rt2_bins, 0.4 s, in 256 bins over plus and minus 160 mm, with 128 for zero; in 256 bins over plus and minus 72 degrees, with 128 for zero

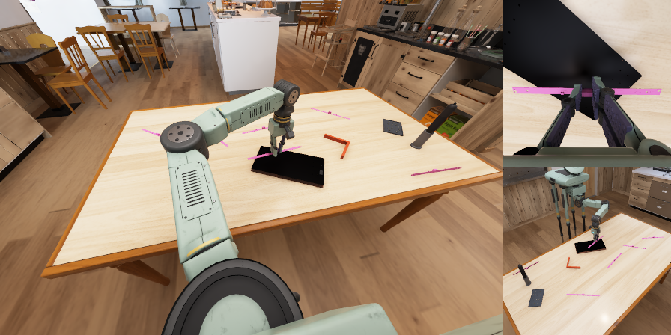R 751 -244 85, 0 1 -100, -13 99 1, 17. Base. Head -12 47. Camera 234 -17 569, 66 -15 -73, -21 -98 0

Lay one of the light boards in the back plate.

0 139 79 120 128 128 78 231 128 128 128 128 128
